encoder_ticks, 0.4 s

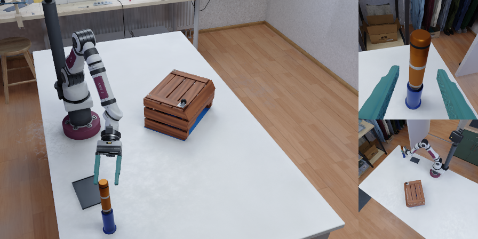R joints 75 33 113 -135 44 -44, 16 -558 196, -32 -82 -47, -93 36 0, 56. Camera -82 -1475 1144, 28 74 -61, 94 -35 2
2904,2421,3338,515,2553,1552,56

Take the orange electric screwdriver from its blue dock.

2918,2448,3309,503,2544,1558,56
